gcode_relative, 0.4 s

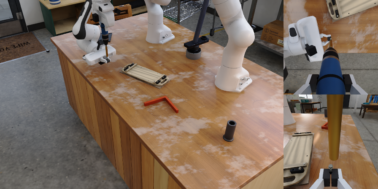R 577 -131 96, -17 98 -14, 99 17 0, 2. L 579 -122 313, -3 0 -100, 0 100 0, 36. Camera 1173 1180 917, -43 -67 -60, -84 55 -2

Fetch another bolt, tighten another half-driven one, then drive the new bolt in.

T1 G91 G1 X0.0 Y0.1 Z0.0 A0.0 B0.0 C0.0 S0.0
T2 G91 G1 X-1.7 Y0.4 Z-5.2 A0.0 B0.0 C0.0 S0.0
